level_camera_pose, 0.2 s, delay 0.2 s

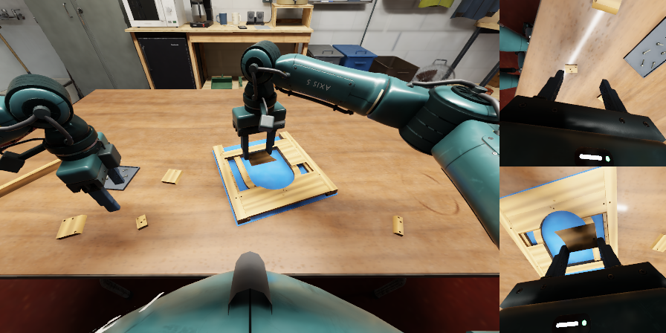R 20 307 373, -1 100 0, -94 -1 -33, 53. L -298 325 256, -1 100 1, -33 -1 94, 68. Base. Head 0 44. Camera 428, 0 69 72, 100 0 0
R505577343499600500406499467053 L426581314499600501467499594068 B500500500 E500500

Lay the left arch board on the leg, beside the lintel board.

R505577343499600500406499467050 B496529500
